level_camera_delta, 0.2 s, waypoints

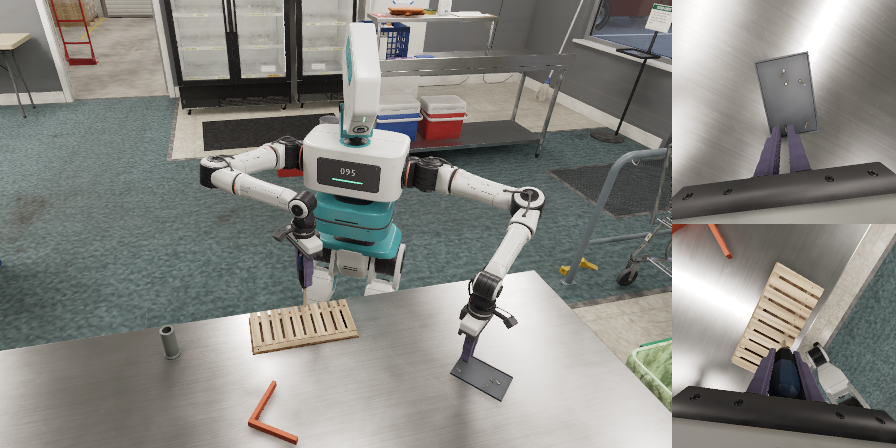R -70 875 1025, 1 100 0, -55 1 83, 30. L 405 1002 859, 0 100 0, -63 0 -77, 13. Base. Camera 1035, 2 55 83, 100 -3 0

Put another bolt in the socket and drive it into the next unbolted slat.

R500499500500500500470 L499503499500501499500 B500500500
